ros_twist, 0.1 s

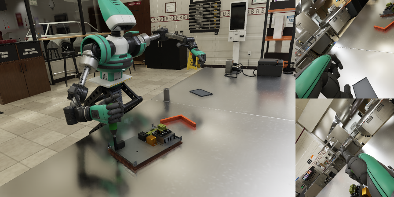R 531 -546 200, 50 87 4, 86 -50 10, 0, tips 66 95 80, 22 41 74, 5 40 73, -11 38 72, -29 45 75. L 559 250 192, 14 -10 -98, -81 56 -17, 29, tips 17 -17 107, 16 -78 108, 6 -44 74, -10 -41 66, -21 -39 60. Base. Camera 1034 -1159 484, -51 80 -32, 85 52 -6

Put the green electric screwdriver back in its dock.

right_twist: {linear: {x: 0.000, y: 0.000, z: 0.000}, angular: {x: 0.00, y: 0.00, z: 0.00}}
right_gripper: {position: 0.000}
right_thumb: {thumb_x: 0.000, thumb_y: 0.000, thumb_z: 0.000}
right_index: {index_x: 0.000, index_y: 0.000, index_z: 0.000}
right_middle: {middle_x: 0.000, middle_y: 0.000, middle_z: 0.000}
right_ring: {ring_x: 0.000, ring_y: 0.000, ring_z: 0.000}
right_little: {little_x: 0.000, little_y: 0.000, little_z: 0.000}
left_twist: {linear: {x: 0.000, y: 0.000, z: 0.000}, angular: {x: 0.00, y: 0.00, z: 0.00}}
left_gripper: {position: 0.029}
left_thumb: {thumb_x: 0.000, thumb_y: 0.000, thumb_z: 0.000}
left_index: {index_x: 0.000, index_y: 0.000, index_z: 0.000}
left_middle: {middle_x: 0.000, middle_y: 0.000, middle_z: 0.000}
left_ring: {ring_x: 0.000, ring_y: 0.000, ring_z: 0.000}
left_little: {little_x: 0.000, little_y: 0.000, little_z: 0.000}
cmd_vel: {linear: {x: 0.000, y: 0.000}, angular: {z: 0.00}}
